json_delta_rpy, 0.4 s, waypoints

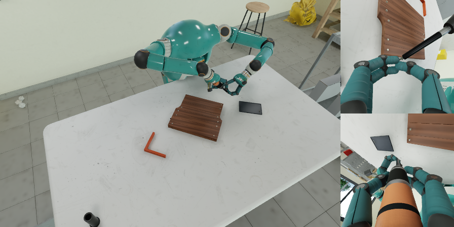R 444 -18 213, -2 66 -75, -68 -56 -47, 25, tips 0 -22 145, 12 22 146, -12 19 146. L 437 66 106, 1 -75 -67, -62 -53 58, 0, tips 0 5 129, 12 -4 130, -12 -4 130. Base. Camera 1151 -687 1065, -58 27 -77, 44 90 -1

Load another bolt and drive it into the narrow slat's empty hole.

{"right": {"position": {"x": -0.5, "y": 2.2, "z": -3.0}, "rotation": {"roll": -0.1, "pitch": 0.0, "yaw": 0.0}, "grip": 0.08, "thumb": {"thumb_x": 0.0, "thumb_y": 15.9, "thumb_z": -7.0}, "index": {"index_x": 0.0, "index_y": -15.1, "index_z": -5.1}, "middle": {"middle_x": 0.0, "middle_y": -8.9, "middle_z": -3.0}}, "left": {"position": {"x": 0.1, "y": 0.0, "z": -0.8}, "thumb": {"thumb_x": 0.0, "thumb_y": -3.1, "thumb_z": -2.4}, "index": {"index_x": 0.0, "index_y": 4.0, "index_z": -2.1}, "middle": {"middle_x": 0.0, "middle_y": 0.8, "middle_z": -0.9}}, "base": {"forward": -0.1, "left": 0.1, "turn_left": 0.0}}
